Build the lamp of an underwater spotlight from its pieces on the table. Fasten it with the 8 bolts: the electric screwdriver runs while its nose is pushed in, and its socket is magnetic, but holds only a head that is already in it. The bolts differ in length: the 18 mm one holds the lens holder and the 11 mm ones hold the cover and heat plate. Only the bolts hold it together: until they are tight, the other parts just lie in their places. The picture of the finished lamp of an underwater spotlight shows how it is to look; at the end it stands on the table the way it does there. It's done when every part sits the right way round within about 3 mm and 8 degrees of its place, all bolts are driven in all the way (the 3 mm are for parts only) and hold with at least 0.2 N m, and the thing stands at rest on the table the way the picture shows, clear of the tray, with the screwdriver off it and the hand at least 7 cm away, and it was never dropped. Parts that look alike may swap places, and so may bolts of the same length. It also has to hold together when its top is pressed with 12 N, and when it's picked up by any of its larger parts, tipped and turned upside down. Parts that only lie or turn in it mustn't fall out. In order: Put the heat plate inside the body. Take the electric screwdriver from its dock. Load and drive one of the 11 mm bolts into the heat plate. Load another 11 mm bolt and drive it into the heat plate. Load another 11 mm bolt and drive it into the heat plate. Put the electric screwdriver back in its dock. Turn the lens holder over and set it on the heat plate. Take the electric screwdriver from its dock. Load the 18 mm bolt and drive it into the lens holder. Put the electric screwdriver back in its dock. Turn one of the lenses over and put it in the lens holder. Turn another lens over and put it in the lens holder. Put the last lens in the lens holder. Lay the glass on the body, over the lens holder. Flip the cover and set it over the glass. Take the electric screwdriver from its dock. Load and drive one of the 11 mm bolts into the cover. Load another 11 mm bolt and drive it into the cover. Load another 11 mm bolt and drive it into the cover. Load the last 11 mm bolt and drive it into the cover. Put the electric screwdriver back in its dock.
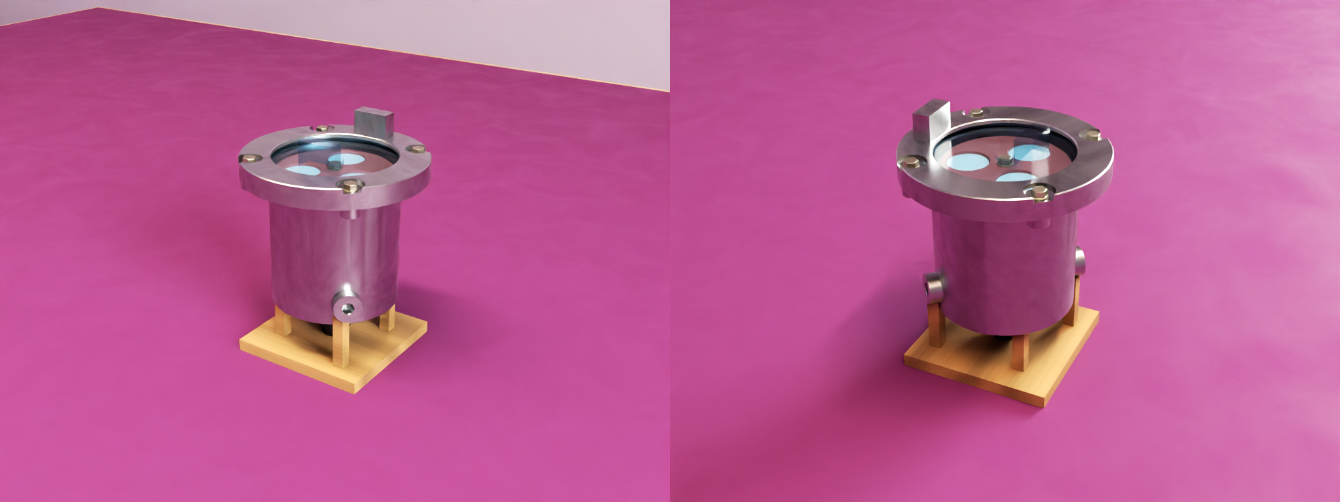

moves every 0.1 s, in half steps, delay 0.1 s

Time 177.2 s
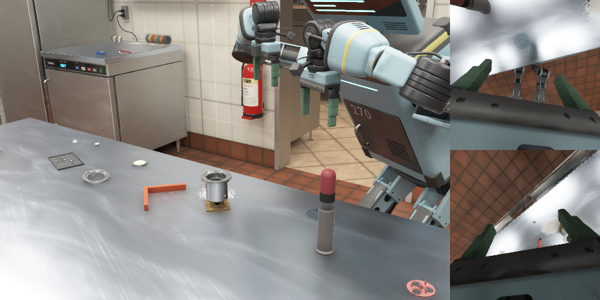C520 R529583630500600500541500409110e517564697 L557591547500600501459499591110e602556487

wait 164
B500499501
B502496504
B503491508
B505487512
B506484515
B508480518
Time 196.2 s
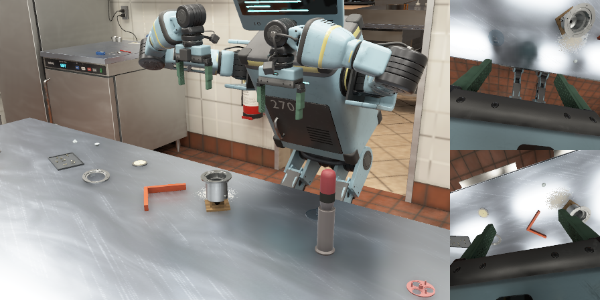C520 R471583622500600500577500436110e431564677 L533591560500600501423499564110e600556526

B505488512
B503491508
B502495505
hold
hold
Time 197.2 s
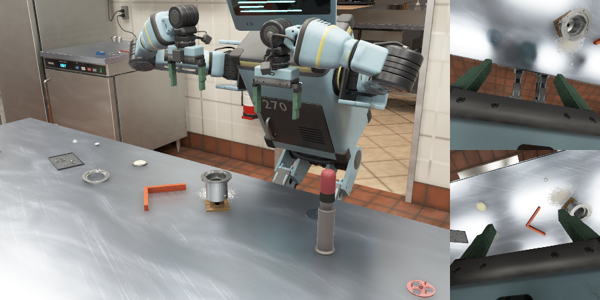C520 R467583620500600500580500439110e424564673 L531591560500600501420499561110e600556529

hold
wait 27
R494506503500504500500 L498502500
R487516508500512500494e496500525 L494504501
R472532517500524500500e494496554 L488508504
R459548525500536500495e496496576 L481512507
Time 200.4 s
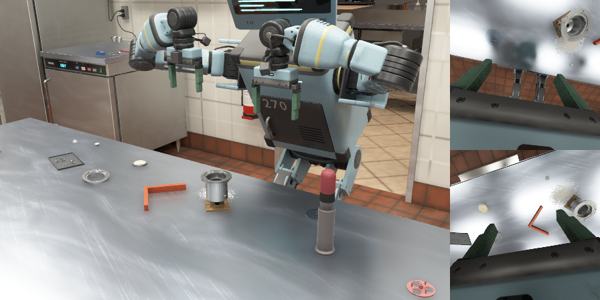C520 R465585621500600500576500434104e423564676 L530591560499600501420499561110e599555529

R448562530500546500500e498502587 L473520508
R443566533500550500495 L467520507
R439570534500552500500 L461524508
R439574536500554500495 L455532511
R441570536498554500500 L453530511
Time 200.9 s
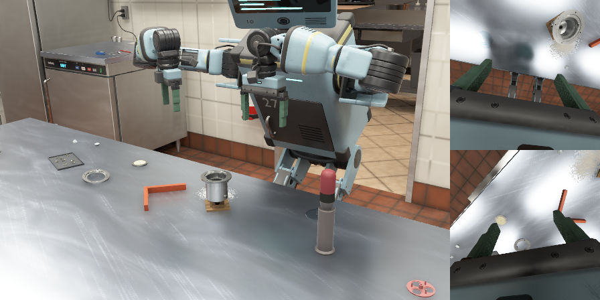C520 R450603630500600501539501408089e423568697 L522597563500600501420499561110e592557530

R445570537500554500495 L455532511
R445570537500554500500 L455532509
R441570536500552502494 L455530507
R439570538500552502500 L455530509
R439568538500554500495 L453530509
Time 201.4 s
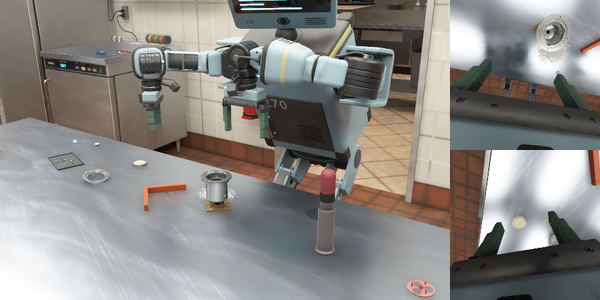C520 R434623640500600501488501401078e427575715 L509606565500600501420499560110e579561532

R439568538500552500500 L457528507
R443568535500550502500 L462524506
R452562530498544502500 L469520507
R463554522498534500500 L477516506
R476538514500520500500 L484512502
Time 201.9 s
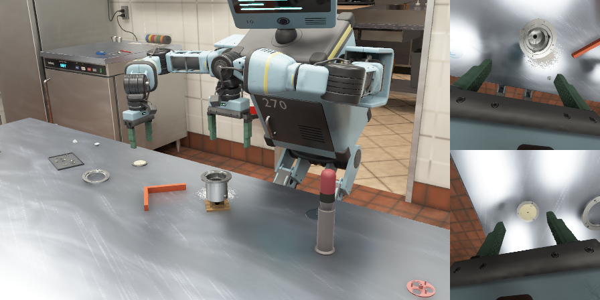C520 R419641649500600500445500416073e431578725 L499613567500600501420499561110e569565535

R489522506500510500503 L490508502
L496504501
R500502500500500502494
hold
R500500500500500500500
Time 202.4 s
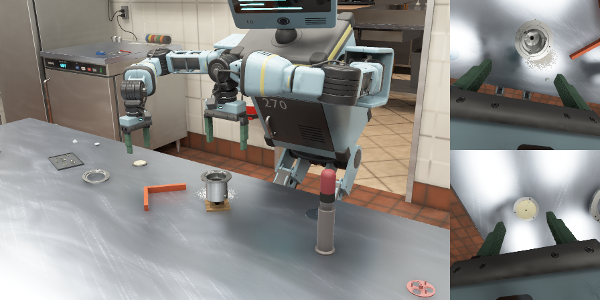C520 R416645650500600500440500420070e431579725 L497614568500600500420499561110e567566536

hold
hold
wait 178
R500506498500506500500
R500518498500516500500
R500532498498526500500
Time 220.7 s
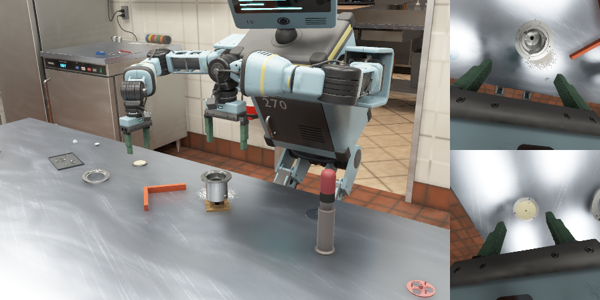C520 R416646650500600500437500423070e431579725 L497614568500600500420499561110e567566536

R499544496498532500500
R499546496498530500500
R500538498
R500526500500504502500
R502514500
